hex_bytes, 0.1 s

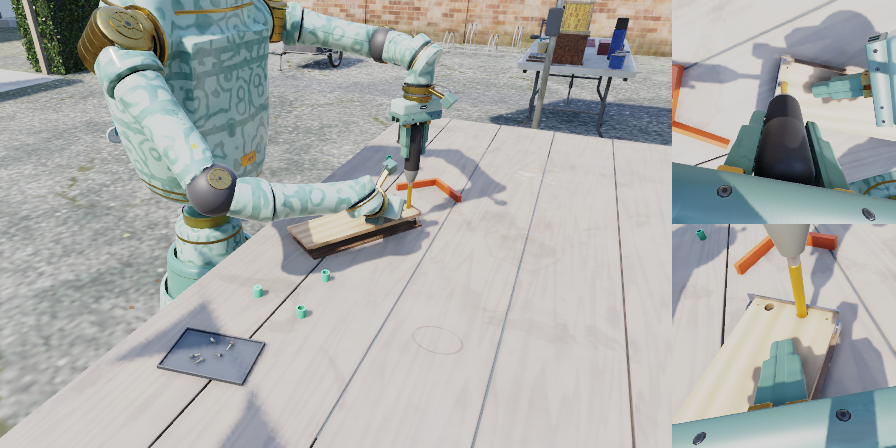R 132 525 1034, 41 51 75, 88 0 -47, 0. L 179 391 1071, 0 100 0, -87 0 -49, 36. Base. Camera 577, 0 48 88, 100 0 0

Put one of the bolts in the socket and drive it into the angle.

800800800800800800FFF800802805800800800C3D800800800
